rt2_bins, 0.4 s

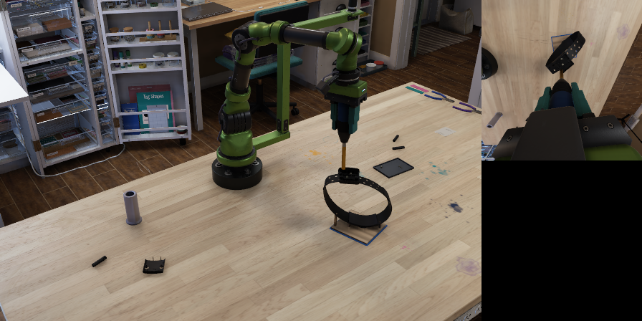R 409 70 1098, 6 0 -100, 95 31 6, 38. Camera 1307 -844 1757, -72 47 -52, 56 83 -3

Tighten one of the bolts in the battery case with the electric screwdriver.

0 136 137 121 128 139 143 180
